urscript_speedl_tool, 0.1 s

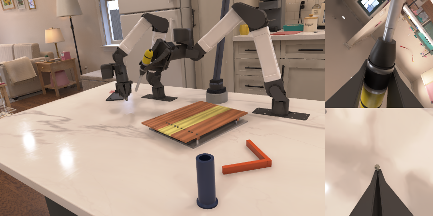R -197 345 1193, 14 75 -65, -98 0 -22, 2. L -90 186 1071, -78 -4 -63, 49 59 -64, 31. Camera 411, -3 32 95, 100 10 0

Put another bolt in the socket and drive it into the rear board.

speedl(in_tool([0.130, -0.084, 0.036, 0.20, 0.30, -0.41]), a=5) # right
rq_move(255) # right
speedl(in_tool([0.000, 0.000, 0.000, 0.00, 0.00, 0.00]), a=5) # left
rq_move(165) # left
